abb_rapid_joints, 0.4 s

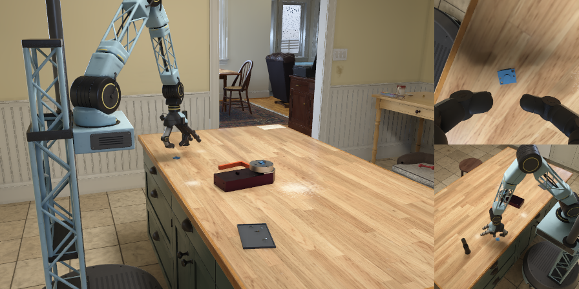R joints -45 36 -1 125 -7 19 23, 439 347 824, 3 -5 -100, 89 46 0, 33, tips 0 -29 157, 30 125 157, 0 27 160, -30 125 157. Torso joints 506. Camera -14 -1526 1362, 32 91 -26, 94 -33 0
MoveAbsJ [-45.3,36.2,-1.4,125.3,-6.7,19.2,23.1], vmax, fine, tool0;
g_MoveTo 33.3;
Set_thumb [0.0,-29.4,157.4];
Set_index [30.3,124.6,157.0];
Set_middle [0.0,27.3,160.0];
Set_ring [-30.3,124.6,156.8];
Set_torso [506.1];

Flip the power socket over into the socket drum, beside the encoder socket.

MoveAbsJ [-58.8,40.2,-13.7,121.1,0.1,26.0,45.6], vmax, fine, tool0;
g_MoveTo 33.5;
Set_thumb [0.0,-29.8,157.5];
Set_index [30.3,124.9,157.2];
Set_middle [0.0,27.4,159.9];
Set_ring [-30.3,124.2,157.2];
